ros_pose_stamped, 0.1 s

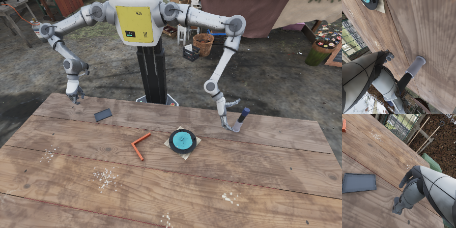R 524 -332 114, 0 0 -100, 100 0 0, 18, tips 16 27 122, 17 75 123, 7 47 80, -11 43 72. L 524 681 136, 0 95 -31, -84 17 51, 104, tips 6 38 115, 25 -142 112, 7 -143 113, -12 -144 109. Base. Camera 1152 409 870, -62 -12 -78, -16 99 -2
right_pose: {position: {x: 0.5240, y: -0.3320, z: 0.1141}, orientation: {x: -0.708, y: -0.706, z: 0.000, w: 0.000}}
right_gripper: {position: 0.0180}
right_thumb: {thumb_x: 0.0158, thumb_y: 0.0266, thumb_z: 0.1220}
right_index: {index_x: 0.0173, index_y: 0.0748, index_z: 0.1234}
right_middle: {middle_x: 0.0067, middle_y: 0.0468, middle_z: 0.0805}
right_ring: {ring_x: -0.0109, ring_y: 0.0432, ring_z: 0.0715}
left_pose: {position: {x: 0.5243, y: 0.6808, z: 0.1360}, orientation: {x: -0.386, y: 0.712, z: 0.514, w: 0.283}}
left_gripper: {position: 0.1037}
left_thumb: {thumb_x: 0.0058, thumb_y: 0.0380, thumb_z: 0.1155}
left_index: {index_x: 0.0247, index_y: -0.1421, index_z: 0.1118}
left_middle: {middle_x: 0.0066, middle_y: -0.1426, middle_z: 0.1126}
left_ring: {ring_x: -0.0116, ring_y: -0.1435, ring_z: 0.1086}
base: {forward: 0.0000, left: 0.0000, turn_left: 0.000}

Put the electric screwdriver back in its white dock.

right_pose: {position: {x: 0.5241, y: -0.3320, z: 0.1142}, orientation: {x: -0.708, y: -0.706, z: -0.001, w: 0.000}}
right_gripper: {position: 0.0181}
right_thumb: {thumb_x: 0.0158, thumb_y: 0.0271, thumb_z: 0.1228}
right_index: {index_x: 0.0176, index_y: 0.0743, index_z: 0.1232}
right_middle: {middle_x: 0.0067, middle_y: 0.0472, middle_z: 0.0802}
right_ring: {ring_x: -0.0109, ring_y: 0.0432, ring_z: 0.0716}
left_pose: {position: {x: 0.5250, y: 0.6645, z: 0.1359}, orientation: {x: -0.386, y: 0.711, z: 0.516, w: 0.282}}
left_thumb: {thumb_x: 0.0059, thumb_y: 0.0391, thumb_z: 0.1141}
left_index: {index_x: 0.0247, index_y: -0.1416, index_z: 0.1123}
left_middle: {middle_x: 0.0066, middle_y: -0.1428, middle_z: 0.1125}
left_ring: {ring_x: -0.0116, ring_y: -0.1429, ring_z: 0.1088}
base: {forward: 0.0000, left: -0.0001, turn_left: 0.000}
